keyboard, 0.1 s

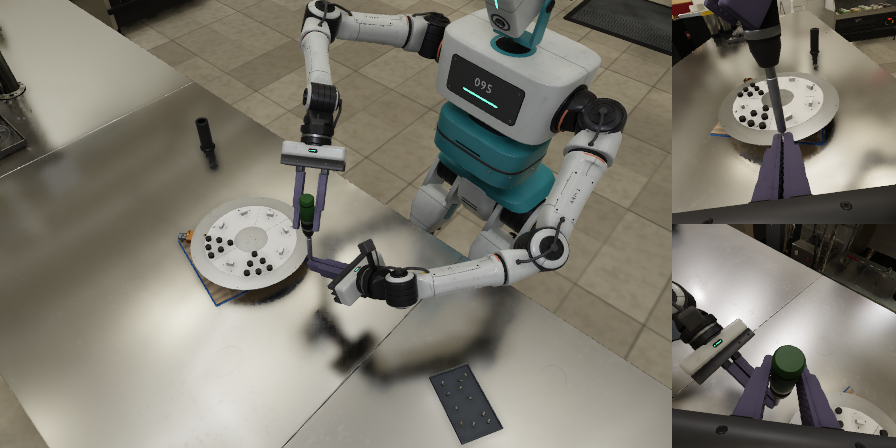R -51 764 657, -11 71 -70, -99 1 16, 30. L -36 915 663, -67 48 57, 64 0 76, 2. Base. Camera 1025, 1 76 65, 100 -1 0

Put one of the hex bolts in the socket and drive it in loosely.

R> d2 q3 x30 L> x2
